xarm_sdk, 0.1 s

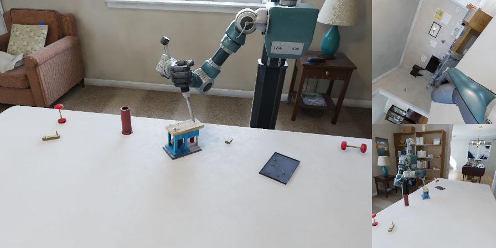R 512 -332 318, 34 92 20, 94 -35 0, 0, tips 37 66 101, 20 41 65, 5 39 66, -9 34 65, -23 35 66. Base. Camera 1442 -235 662, -85 -12 -51, -15 99 1
arm.set_servo_cartesian([512.1, -332.5, 317.9, 0.1, -78.3, -110.5])
arm.set_gripper_position(0)
arm.move_thumb(36.5, 65.7, 101.1)
arm.move_index(20.4, 40.7, 65.3)
arm.move_middle(5.4, 38.9, 66.2)
arm.move_ring(-9.5, 34.0, 65.4)
arm.move_little(-23.5, 34.7, 66.0)
base.move(0.0, 0.0, 0.0)

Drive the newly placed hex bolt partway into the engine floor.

arm.set_servo_cartesian([514.3, -322.2, 316.4, -0.6, -80.9, -109.8])
arm.move_thumb(34.6, 67.2, 100.1)
arm.move_index(20.5, 45.4, 55.6)
arm.move_middle(4.7, 43.9, 55.2)
arm.move_ring(-9.9, 39.4, 46.5)
arm.move_little(-23.6, 40.6, 44.2)
base.move(-0.1, 0.0, 0.0)
